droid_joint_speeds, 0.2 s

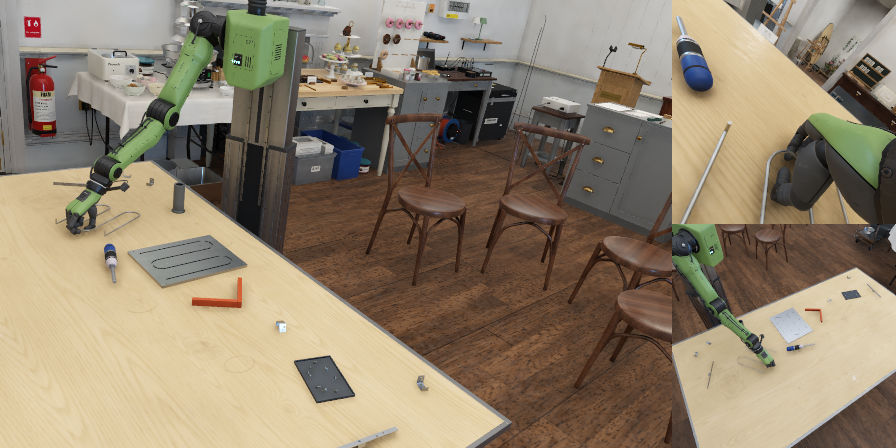R joints 27 9 39 -28 13, 612 -273 755, 5 -1 -100, 97 -24 5, 4, tips 18 34 104, 18 62 106, 6 44 70, -10 41 62. Torso joints 823. Base. Camera 2035 876 1657, -89 -21 -40, -30 94 15

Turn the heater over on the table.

[0.00, 0.00, -0.01, 0.00, 0.00, 0.88, -0.006, -0.038, 0.011, -0.007, 0.042, 0.015, 0.000, 0.000, 0.006, 0.000, 0.000, 0.009, 0.000, 0.000, 0.000, 0.00]
